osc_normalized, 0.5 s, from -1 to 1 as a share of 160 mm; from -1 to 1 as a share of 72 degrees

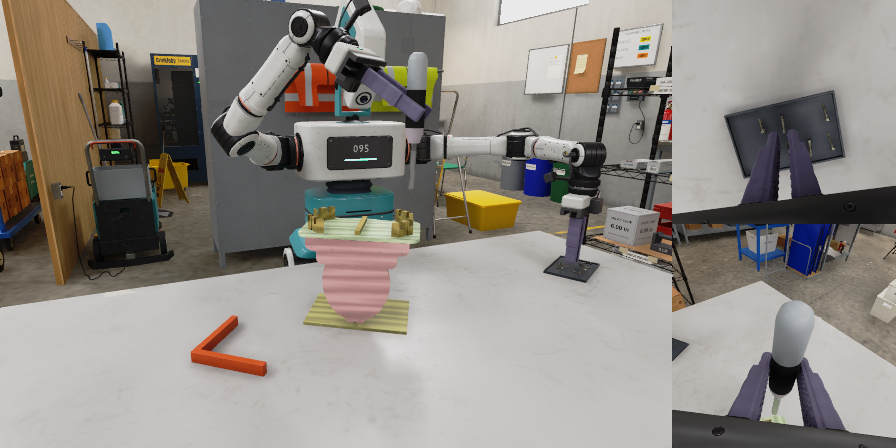R 659 -82 398, 58 59 -56, 71 -71 -1, 32. L 524 441 34, 0 0 -100, -45 89 0, 11. Base. Camera 1328 -427 409, -92 27 -27, 29 96 0

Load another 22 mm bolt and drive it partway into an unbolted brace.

[0.000, 0.000, 0.000, 0.000, 0.000, 0.000, 1.00, -0.049, -0.019, -0.102, 0.001, -0.001, 0.059, 0.82, 0.000, 0.000, 0.000]
